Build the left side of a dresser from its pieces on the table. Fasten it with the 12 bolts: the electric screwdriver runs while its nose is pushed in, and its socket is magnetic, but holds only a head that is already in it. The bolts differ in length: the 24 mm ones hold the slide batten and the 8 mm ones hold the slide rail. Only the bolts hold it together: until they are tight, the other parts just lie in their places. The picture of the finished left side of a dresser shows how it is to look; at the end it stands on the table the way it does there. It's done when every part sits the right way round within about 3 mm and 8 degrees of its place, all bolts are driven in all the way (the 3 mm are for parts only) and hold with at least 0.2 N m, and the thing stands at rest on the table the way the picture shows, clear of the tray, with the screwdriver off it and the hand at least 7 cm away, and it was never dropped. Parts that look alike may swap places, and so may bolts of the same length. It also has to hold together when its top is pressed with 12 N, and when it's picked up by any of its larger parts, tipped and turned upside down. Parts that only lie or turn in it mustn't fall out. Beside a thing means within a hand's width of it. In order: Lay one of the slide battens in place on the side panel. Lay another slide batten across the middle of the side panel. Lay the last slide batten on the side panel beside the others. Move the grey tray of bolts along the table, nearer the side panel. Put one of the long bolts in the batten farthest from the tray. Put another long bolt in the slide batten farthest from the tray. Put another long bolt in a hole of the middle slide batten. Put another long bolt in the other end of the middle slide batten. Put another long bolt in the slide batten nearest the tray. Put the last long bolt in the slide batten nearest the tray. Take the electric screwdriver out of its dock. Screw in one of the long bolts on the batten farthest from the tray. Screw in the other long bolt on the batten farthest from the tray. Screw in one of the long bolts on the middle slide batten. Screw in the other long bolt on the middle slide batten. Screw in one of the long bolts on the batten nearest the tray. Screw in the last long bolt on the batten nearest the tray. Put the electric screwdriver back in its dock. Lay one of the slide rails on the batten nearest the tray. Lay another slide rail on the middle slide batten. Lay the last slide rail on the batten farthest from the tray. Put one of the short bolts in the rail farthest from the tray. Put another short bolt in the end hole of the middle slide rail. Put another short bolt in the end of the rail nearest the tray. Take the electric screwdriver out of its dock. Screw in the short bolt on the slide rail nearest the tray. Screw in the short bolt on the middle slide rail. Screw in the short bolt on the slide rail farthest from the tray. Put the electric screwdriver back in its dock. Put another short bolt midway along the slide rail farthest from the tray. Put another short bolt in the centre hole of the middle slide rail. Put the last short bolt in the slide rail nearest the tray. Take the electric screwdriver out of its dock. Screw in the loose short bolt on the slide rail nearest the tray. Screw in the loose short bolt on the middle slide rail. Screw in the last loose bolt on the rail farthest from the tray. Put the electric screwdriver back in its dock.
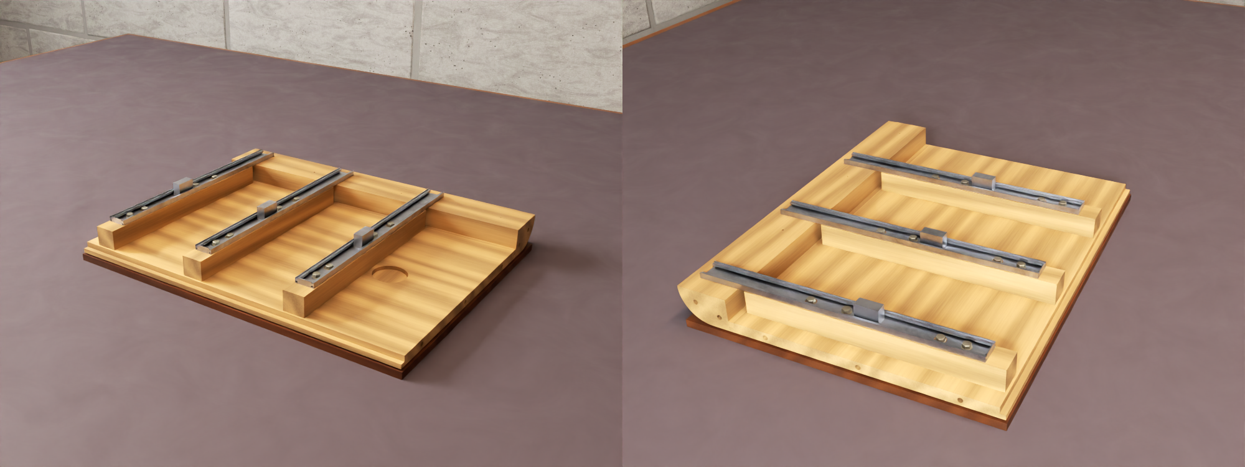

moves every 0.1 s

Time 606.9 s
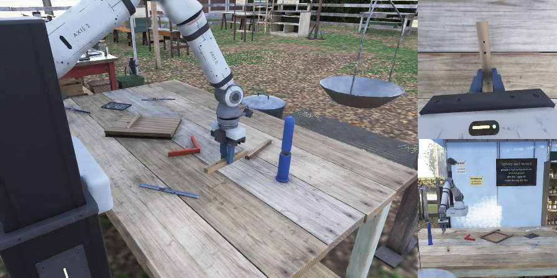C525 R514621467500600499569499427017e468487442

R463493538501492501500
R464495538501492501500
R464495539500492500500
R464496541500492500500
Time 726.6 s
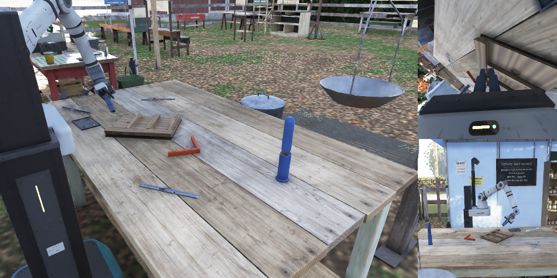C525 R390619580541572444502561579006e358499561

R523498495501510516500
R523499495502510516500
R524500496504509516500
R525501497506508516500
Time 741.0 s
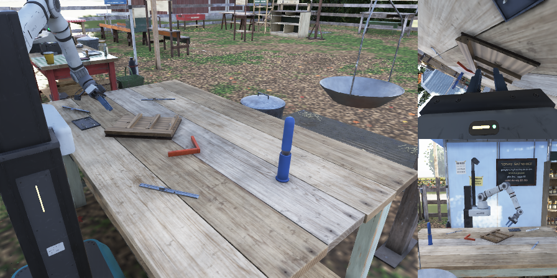C525 R380621592568564465502547588025e342503564

R477504512510488490500
R476505512510488491500
R476507512511487492500
R475508512512486493500
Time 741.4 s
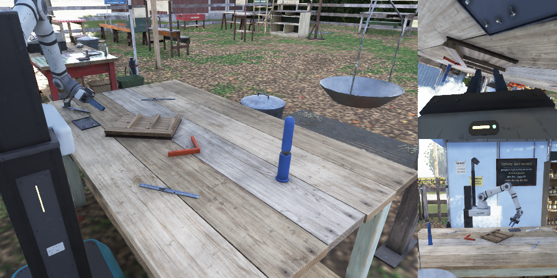C525 R370623597581557488490533594025e329506564

R475508511512486495500
R475507512512487496500
R475507512513487498500
R475508513513486499500
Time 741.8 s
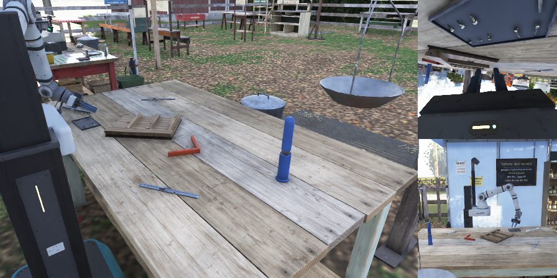C525 R359627603584552515473516595025e319509563

R475508512512485500500
R475507512512485501500
R475508511512486503500
R475509511511486504500
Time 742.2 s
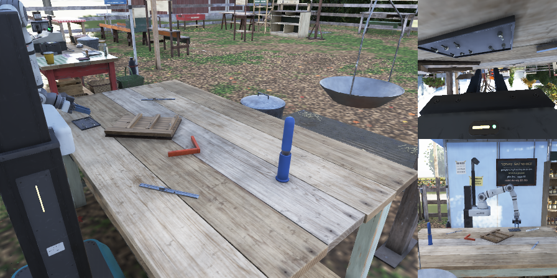C525 R348630608577548542452498588025e311512561

R478510509509488504500
R482509508507490504500
R489507505505493503500
R495505502
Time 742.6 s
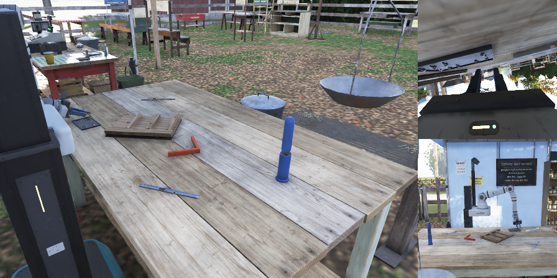C525 R340634611567546558440486579025e307515561

R498503501501499501500
hold
hold
hold
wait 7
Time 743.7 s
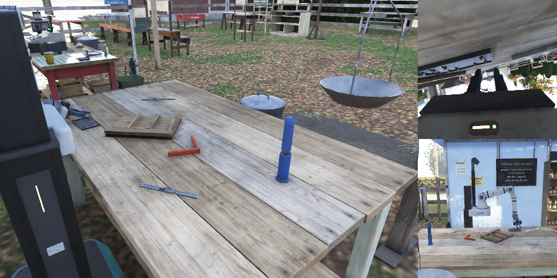C525 R339635611566546559440485578025e307516561

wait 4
R500500500500500500487
hold
hold
hold
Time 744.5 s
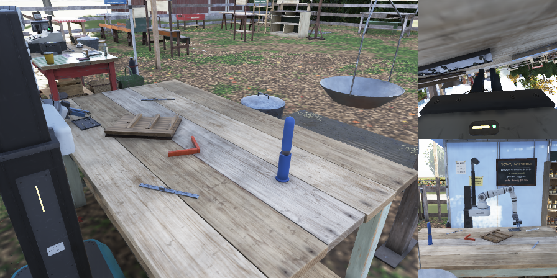C525 R339635611566546559440485578012e307516561

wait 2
R500501500
R500502500
R500504500
R500507500
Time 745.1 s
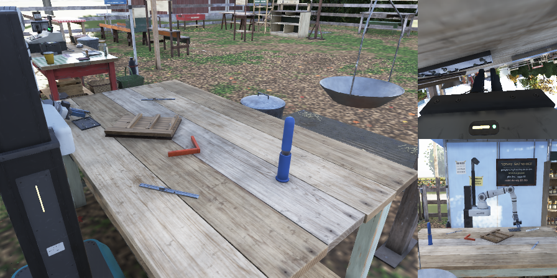C525 R339636612566546559440485578012e307517561

R500508500
R500507500
R499505500
R500504500
